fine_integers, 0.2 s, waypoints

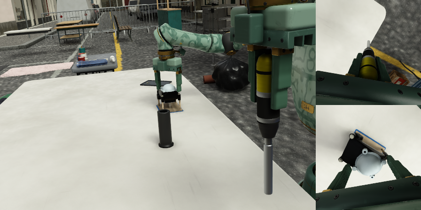R 480 -438 93, 0 1 -100, -71 71 0, 88. L 486 405 291, 0 0 -100, -25 97 0, 31. Base. Camera 692 806 428, -12 -94 -31, -99 15 -8
48028,-43827,9293,-12025,28940,91,8783,48580,40481,29150,4024,-31149,-3,3073,0,0,0

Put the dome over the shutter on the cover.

48027,-43803,9374,-12018,28921,34,9483,48554,40513,29237,4025,-31152,2,2118,2,21,4
